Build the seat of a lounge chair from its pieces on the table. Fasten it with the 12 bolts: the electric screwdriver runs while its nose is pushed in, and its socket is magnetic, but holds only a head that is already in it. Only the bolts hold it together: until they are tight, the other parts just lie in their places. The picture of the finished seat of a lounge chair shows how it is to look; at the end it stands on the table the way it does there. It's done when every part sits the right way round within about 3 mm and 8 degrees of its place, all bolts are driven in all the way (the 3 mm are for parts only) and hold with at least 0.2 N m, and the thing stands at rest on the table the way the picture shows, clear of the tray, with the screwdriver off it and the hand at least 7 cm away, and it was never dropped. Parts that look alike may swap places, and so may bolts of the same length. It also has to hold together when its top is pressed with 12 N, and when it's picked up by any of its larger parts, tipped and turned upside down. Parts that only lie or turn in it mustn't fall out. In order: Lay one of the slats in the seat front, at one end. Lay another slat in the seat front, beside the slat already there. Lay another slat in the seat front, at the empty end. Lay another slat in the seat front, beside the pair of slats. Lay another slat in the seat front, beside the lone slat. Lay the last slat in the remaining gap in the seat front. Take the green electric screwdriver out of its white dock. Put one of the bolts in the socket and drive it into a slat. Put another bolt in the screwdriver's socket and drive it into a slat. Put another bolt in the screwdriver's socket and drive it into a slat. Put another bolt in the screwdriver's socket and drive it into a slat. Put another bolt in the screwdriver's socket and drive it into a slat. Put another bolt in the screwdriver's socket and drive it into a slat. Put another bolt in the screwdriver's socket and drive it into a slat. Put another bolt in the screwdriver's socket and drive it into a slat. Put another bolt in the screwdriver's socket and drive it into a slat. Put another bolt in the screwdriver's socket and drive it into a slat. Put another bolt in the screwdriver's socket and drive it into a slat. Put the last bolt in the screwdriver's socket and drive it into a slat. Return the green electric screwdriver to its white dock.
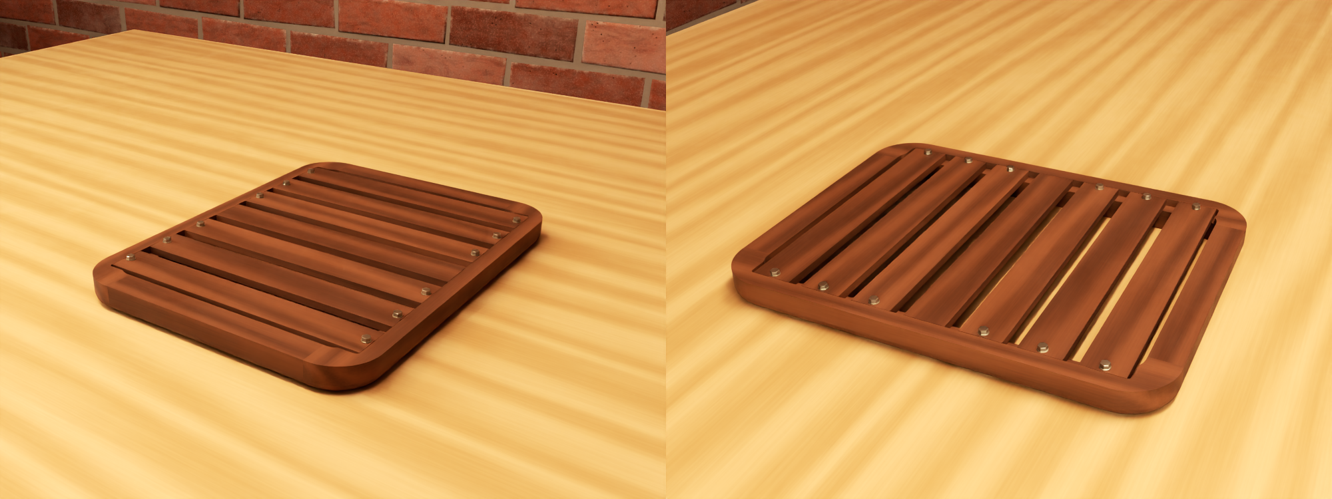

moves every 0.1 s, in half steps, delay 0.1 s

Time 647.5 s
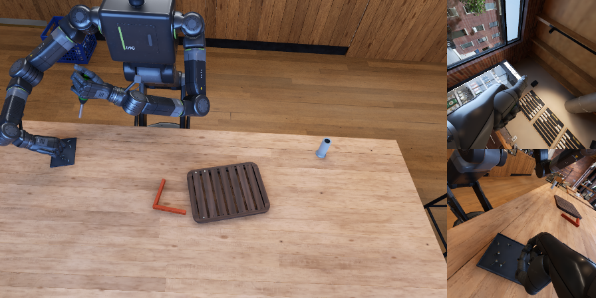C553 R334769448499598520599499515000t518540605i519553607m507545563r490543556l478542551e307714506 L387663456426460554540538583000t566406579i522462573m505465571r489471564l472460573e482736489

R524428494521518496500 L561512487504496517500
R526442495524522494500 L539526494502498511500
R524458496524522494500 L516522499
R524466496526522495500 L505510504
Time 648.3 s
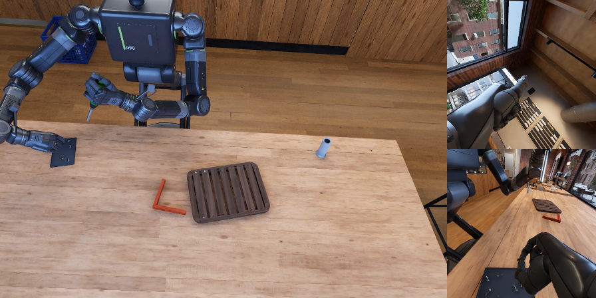C553 R345751446516586548598491483000t518540605i519553607m507545563r490543556l478542551e310712499 L397667454428452551534539586000t566406579i522462573m505465571r489471564l472460573e483743497

R523478499523522495500
R523478499523522495500
R523480499524522496500
R525478498524522494500
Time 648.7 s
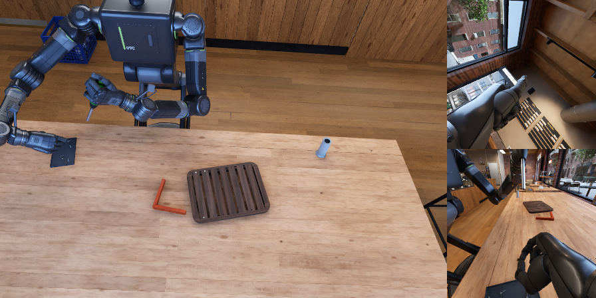C553 R350746446527577558594492467000t518540605i519553607m507545563r490543556l478542551e311713498 L397667454428452551535539585000t566406579i522462573m505465571r489471564l472460573e483743497

R525478498524522494500
R527478497523522495500
R526478495524522496500
R526478495523524495500
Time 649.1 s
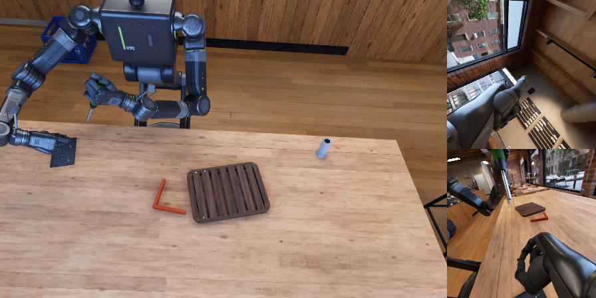C553 R355742445539566565588495452000t518540605i519553607m507545563r490543556l478542551e312714499 L397667454428452551535539585000t566406579i522462573m505465571r489471564l472460573e483743497

R524480496523522495500
R523480499523522495500e490502511
R524480501524522494500
R524482501524522494500
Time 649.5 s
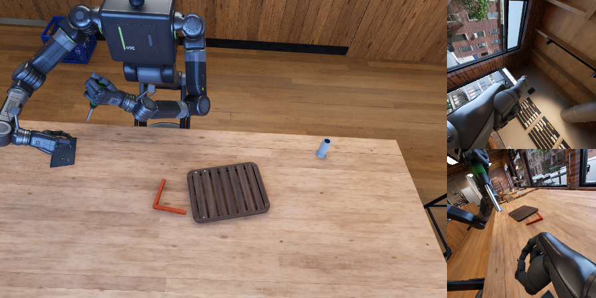C553 R360738444552553567579501439000t518540605i519553607m507545563r490543556l478542551e311715501 L397667454428452551535539586000t566406579i522462573m505465571r489471564l472460573e483743497

R524480501523522495500t501504498
R524478501524524496500
R527476501524524496500
R529476500523522495500
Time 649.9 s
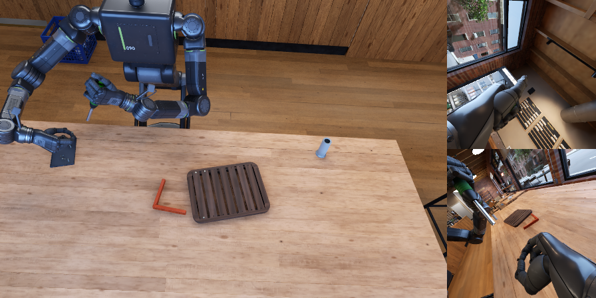C553 R365734444564540566569509428000t519540605i519553607m507545563r490543556l478542551e309716504 L397667454428452551535539585000t566406579i522462573m505465571r489471564l472460573e483743497

R533472502523522495500
R538468504523522495500
R549460506523520495500
R558454505520518494500
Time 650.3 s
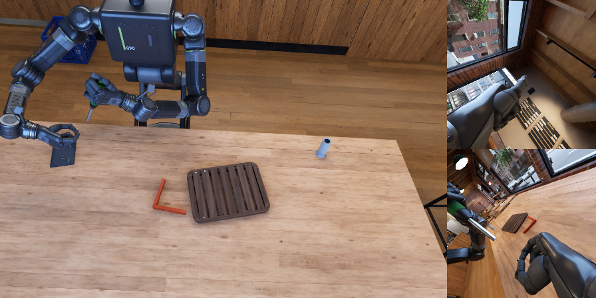C553 R373727444574528561558519421000t519540606i519553607m507545563r490543556l478542551e306716508 L397667454428452551535539585000t566406579i522462573m505465571r489471564l472460573e483743497

R554456505512512497500
R540468507
R525480505
R516486506500502500500
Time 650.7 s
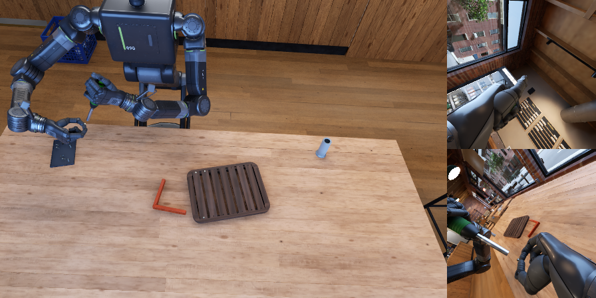C553 R381721445578523559555522419000t519540606i519553607m507545563r490543556l478542551e306716508 L397667454428452551535539585000t566406579i522462573m505465571r489471564l472460573e483743497

R509490503
R508492504
hold
hold
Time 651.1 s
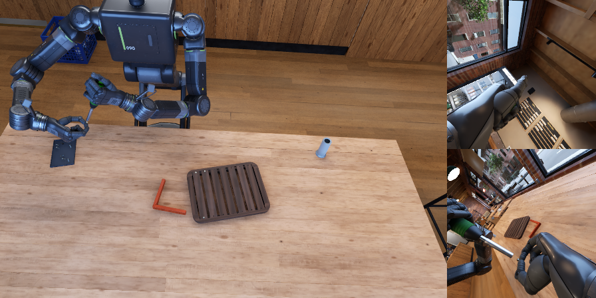C553 R383719445578523558554522419000t519540606i519553607m507545563r490543556l478542551e306716508 L397667454428452551535539585000t566406579i522462573m505465571r489471564l472460573e483743497

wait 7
Ri501495496
hold
hold
hold
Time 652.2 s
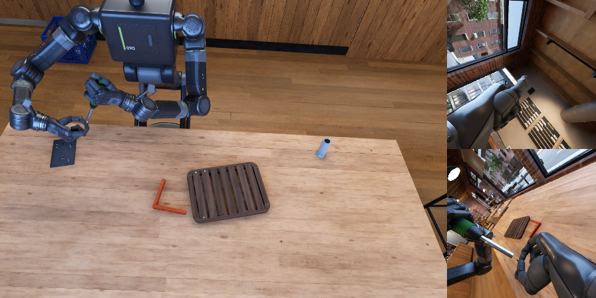C553 R383719445578523558554522419000t519540605i520553607m507545563r490543556l478542551e306716508 L397667454428452551535539585000t566406579i522462573m505465571r489471564l472460573e483743497

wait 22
Rt501504499
hold
hold
Rt501504498
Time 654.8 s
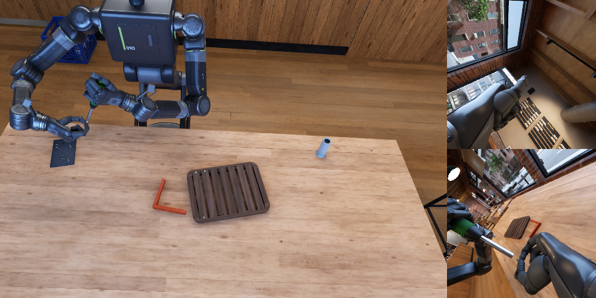C553 R383719445578523558554522419000t519540606i520553607m507545563r490543556l478542551e306716508 L397667454428452551535539585000t566406579i522462573m505465571r489471564l472460573e483743497

Rt499506497i500497499
R501496502497504499500
R501498502500500500500
R502498503i501496498
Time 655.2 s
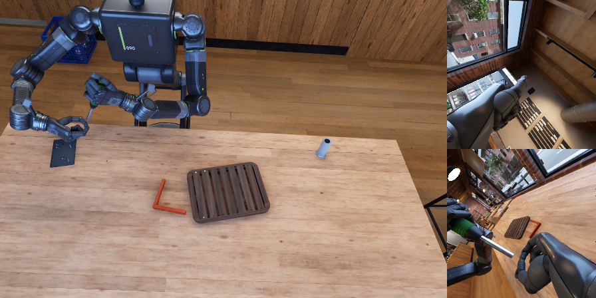C553 R383719445579523557553521418000t518542606i519552606m507545563r490543556l478542551e306716508 L397667454428452551535539586000t566406579i522462573m505465571r489471564l472460573e483743497

hold
hold
hold
hold
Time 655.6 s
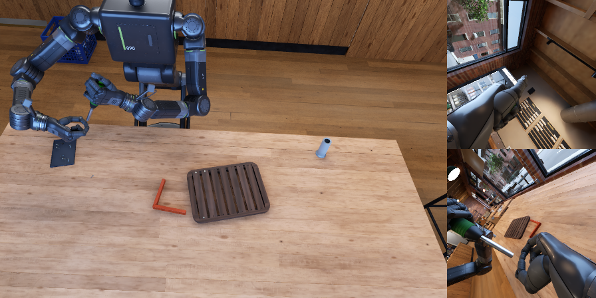C553 R383719445578523558554522419000t518542606i520552606m507545563r490543556l478542551e306716508 L397667454428452551535539585000t566406579i522462573m505465571r489471564l472460573e483743497

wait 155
L509486496500496500500
L522474486502490499500
L547472469504480495500
L570482454507472493500
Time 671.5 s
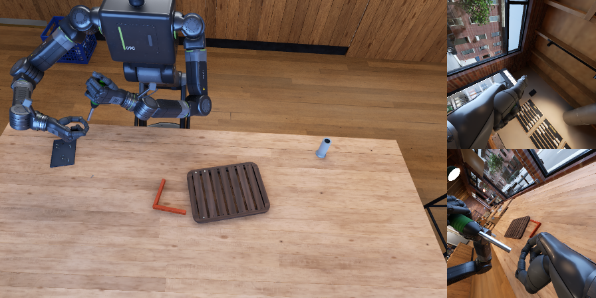C553 R383719445578523558554522419000t518542606i520552606m507545563r490543556l478542551e306716508 L400663450425452545529537588000t566406579i522462573m505465571r489471564l472460573e487741495

L583492444509466492500
L582498439508464495500
L578498440508462495500
L577498442509464492500
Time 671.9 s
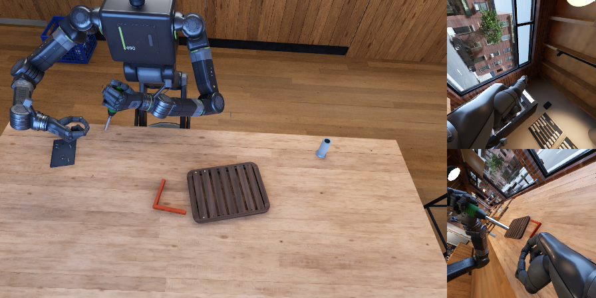C553 R383719445578523558554522419000t518542606i520552606m507545563r490543556l478542551e306716508 L413663439415453526512531594000t566406579i522462573m505465571r489471564l472460573e498739495

L580496440509464492500
L584496438510464493500
L581496442510462493500
L578494447509462492500
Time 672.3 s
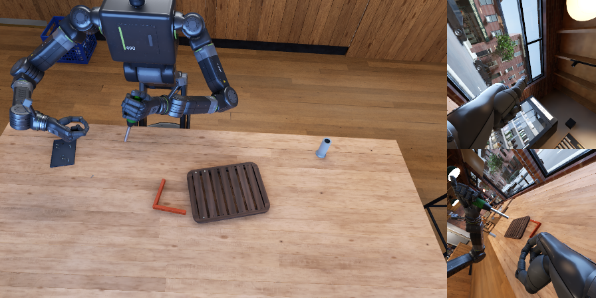C553 R383719445578523558554522419000t518542606i520552606m507545563r490543556l478542551e306716508 L430663423409458497486524596000t566406579i522462573m505465571r489471564l472460573e517729496

L576502448509464492500e564446503
L575512443509464492500
L561538451508470495500
L541562468504480495500
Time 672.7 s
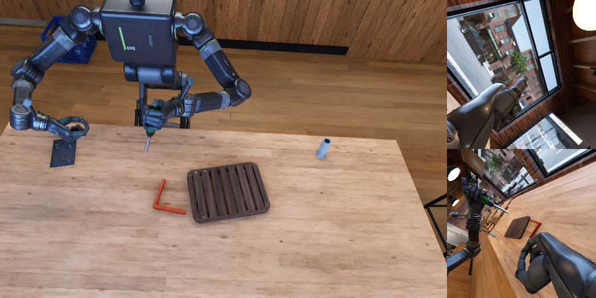C553 R383719445578523558554522419000t518542606i520552606m507545563r490543556l478542551e306716508 L444666411411463474465520592000t566406579i522462573m505465571r489471564l472460573e527722497

L519576485503490498500
L505562497
L499538503
hold
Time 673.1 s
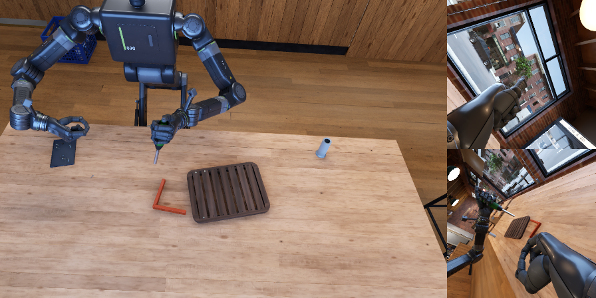C553 R383719445578523558554522419000t518542606i520552606m507545563r490543556l478542551e306716508 L447679409412464469461518590000t566406579i522462573m505465571r489471564l472460573e520733503

hold
R501498502
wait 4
L501498502
hold
hold
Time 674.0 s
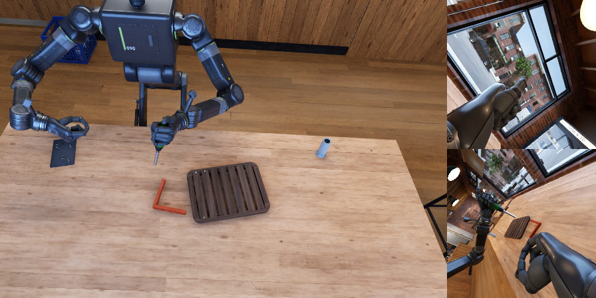C553 R383719445578523558554522419000t518542606i520552606m507545563r490543556l478542551e306716508 L447680409412464469461518590000t566406579i522462573m505465571r489471564l472460573e520734504

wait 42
R500500500498500501500i500496498
R499510491489498509500t500502498i500499499m500499503r500499502l500499501
R497524481480496518500t500496500i499504501m500498507r500498506l501499503
R494536473472492526500t499492501i498508501m500499507l501498507
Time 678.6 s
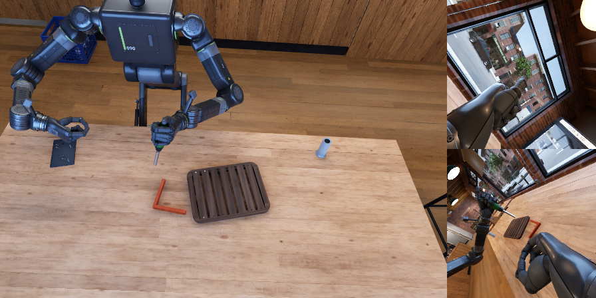C553 R383721444577528558554521418000t518542605i520552606m507544565r490542557l478541552e307716506 L447680409412464469461518590000t566406579i522462573m505465571r489471564l472460573e520734504

R492546469466492532500t499492502m500500506l500499504
R490554466462492537500t499495501m500500503r500500502
R490558466460492538500t500498500m500500502r500500502l500500502
R493558464460490538500i500501500m500500502r500500502
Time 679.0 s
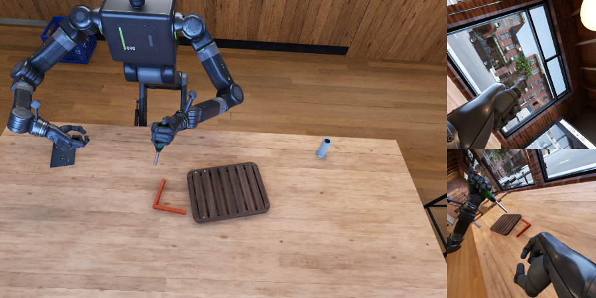C553 R381732437564556552555514417003t517534607i518560608m507543572r490541562l478540557e309714502 L447680409412464469461518590000t566406579i522462573m505465571r489471564l472460573e520734504

R495554463459490536500r500500502
R494552466459490536500m499500502r500500502l500500501
R491554468459492536500l500500501
R492554469459492536500m500500501r500499501
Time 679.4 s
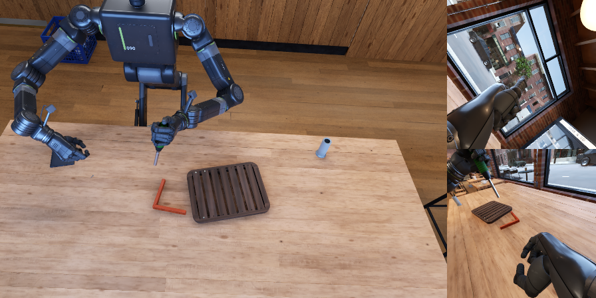C553 R379745429543582537558506419004t517533606i518561608m506543574r490541565l479539559e312714499 L447680409412464469461518590000t566406579i522462573m505465571r489471564l472460573e520734504

R493560471461492535500
R496566472464492533500e509506496 L499496503
R496574476470494527500
R497562485482496516500
